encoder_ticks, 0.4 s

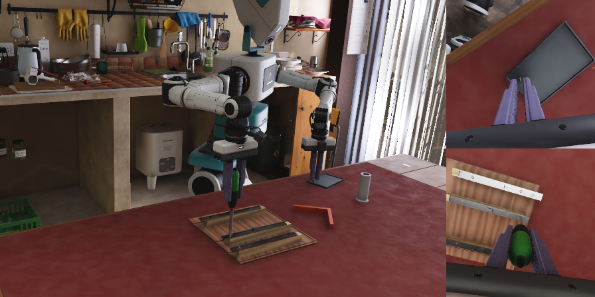R joints 87 110 -85 82 -89 92 5, 219 -698 167, 1 0 -100, -54 -84 0, 30. L joints 80 6 -101 93 -101 78 -150, 379 -42 29, 1 0 -100, 86 51 0, 12. Torso joints 344. Base. Camera 569 -1943 702, -28 91 -29, 95 31 5
3042,3301,1077,2982,1033,3093,2102,30,2959,2115,899,3105,905,2940,338,12,344,0,0,2048

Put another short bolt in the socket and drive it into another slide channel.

3039,3300,1066,2980,1036,3080,2101,20,2959,2114,899,3104,905,2940,338,12,344,0,0,2048
